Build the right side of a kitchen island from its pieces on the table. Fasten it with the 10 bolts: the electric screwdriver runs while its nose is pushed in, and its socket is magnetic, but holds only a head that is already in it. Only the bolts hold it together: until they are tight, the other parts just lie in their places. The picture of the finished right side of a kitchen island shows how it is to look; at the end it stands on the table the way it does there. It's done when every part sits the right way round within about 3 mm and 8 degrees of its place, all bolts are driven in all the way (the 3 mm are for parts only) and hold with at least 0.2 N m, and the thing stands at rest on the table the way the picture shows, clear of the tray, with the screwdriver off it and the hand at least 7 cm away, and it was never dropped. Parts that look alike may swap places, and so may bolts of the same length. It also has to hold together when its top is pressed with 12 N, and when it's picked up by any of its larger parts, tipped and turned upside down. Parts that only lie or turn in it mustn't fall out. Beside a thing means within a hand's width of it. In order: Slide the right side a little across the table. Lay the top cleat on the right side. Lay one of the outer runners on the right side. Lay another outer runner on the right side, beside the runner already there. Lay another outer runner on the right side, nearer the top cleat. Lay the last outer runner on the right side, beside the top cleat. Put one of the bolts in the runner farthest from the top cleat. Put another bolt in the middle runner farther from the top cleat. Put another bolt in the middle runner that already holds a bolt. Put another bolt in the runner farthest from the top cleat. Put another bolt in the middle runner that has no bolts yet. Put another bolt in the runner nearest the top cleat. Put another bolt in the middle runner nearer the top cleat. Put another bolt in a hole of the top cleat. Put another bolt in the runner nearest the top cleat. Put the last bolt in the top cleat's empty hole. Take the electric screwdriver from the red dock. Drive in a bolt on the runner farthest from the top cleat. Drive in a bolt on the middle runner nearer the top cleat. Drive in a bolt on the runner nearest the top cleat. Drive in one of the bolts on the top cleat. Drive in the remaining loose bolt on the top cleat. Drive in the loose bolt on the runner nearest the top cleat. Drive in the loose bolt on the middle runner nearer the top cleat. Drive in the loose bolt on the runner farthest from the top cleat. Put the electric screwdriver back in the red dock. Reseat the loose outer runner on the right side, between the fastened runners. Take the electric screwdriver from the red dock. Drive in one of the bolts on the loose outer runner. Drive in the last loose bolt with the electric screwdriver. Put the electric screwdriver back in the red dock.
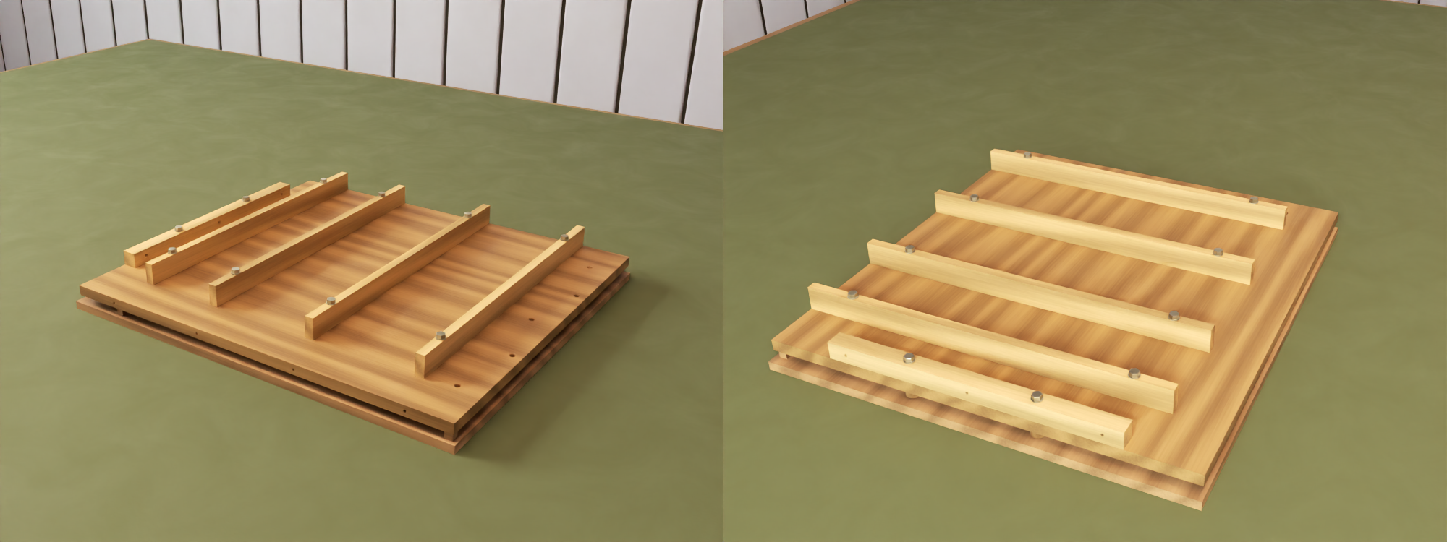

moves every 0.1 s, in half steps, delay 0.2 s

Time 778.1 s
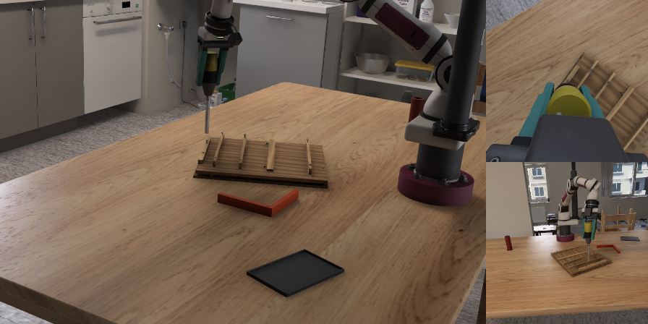C519 R480598674482595524587504549038

hold
hold
hold
hold
hold
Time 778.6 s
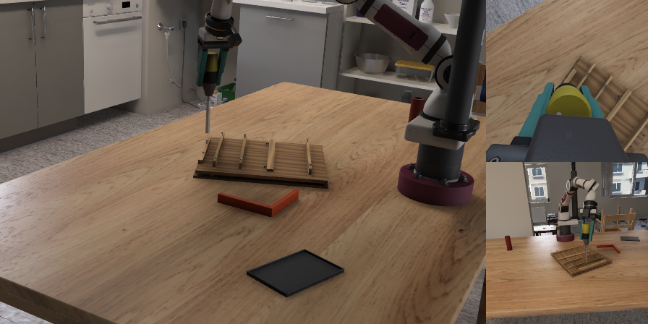C519 R480598675483595525587503549038

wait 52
R502502499
R501506497
R500508496
R500508496
R501508497
R500510500
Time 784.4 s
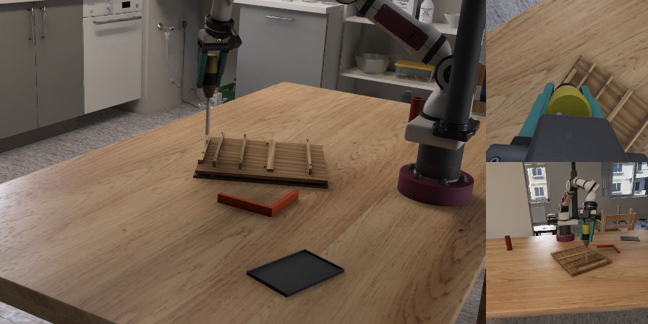C519 R480600674483595525587503549038

R500508500
R500508500
R502506499
R502504499
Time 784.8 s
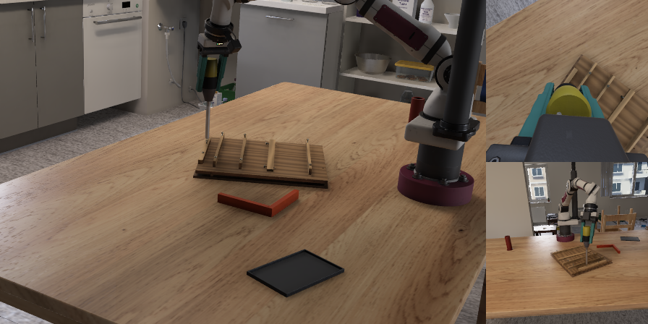C519 R480602674483595525587503549038

R500502500
R500504500
R500506500
R500504500
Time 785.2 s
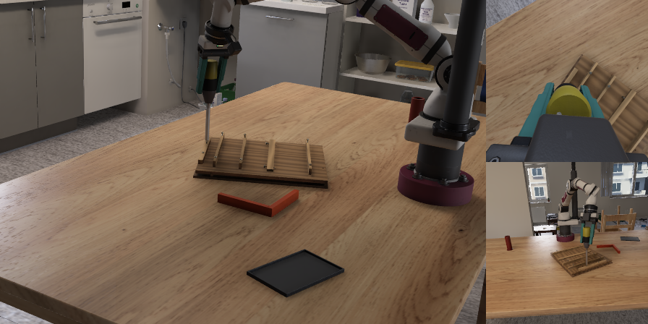C519 R480603674483595525587503549038

hold
R500506500
hold
R500506500
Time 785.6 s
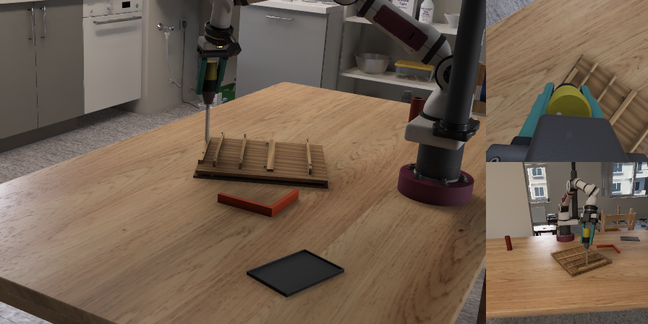C519 R480603674483595525587503549038

R500506500
hold
hold
R500506500
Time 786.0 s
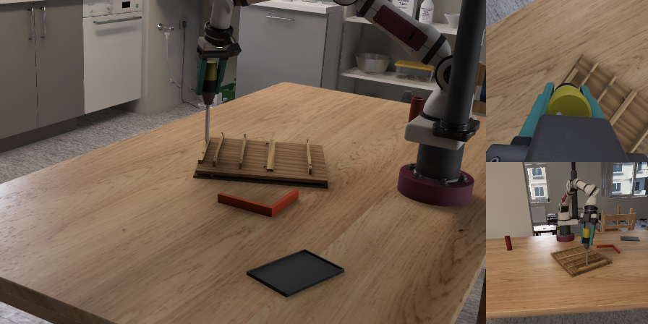C519 R480604674483595525587503549038

hold
hold
hold
R500506500
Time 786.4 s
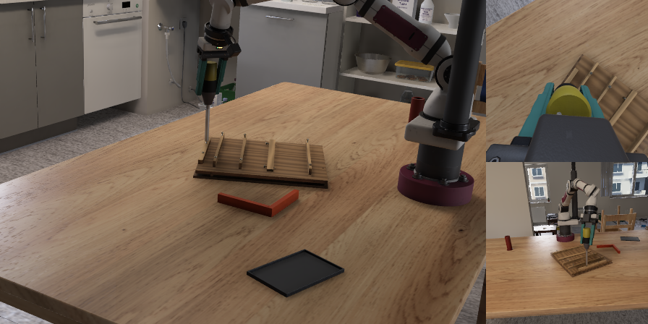C519 R480604674483595525587503549038

hold
hold
R500506500
hold
